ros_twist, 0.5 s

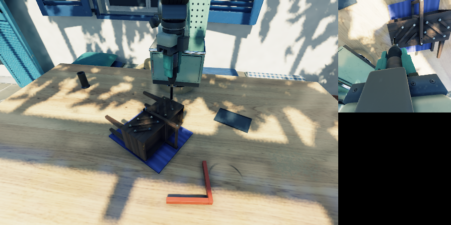R 323 7 252, 0 0 -100, 87 -49 0, 32. Camera 816 61 502, -74 -9 -66, -14 99 1

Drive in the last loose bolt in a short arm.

twist: {linear: {x: 0.000, y: -0.001, z: -0.009}, angular: {x: 0.00, y: 0.00, z: 0.00}}
gripper: {position: 0.000}
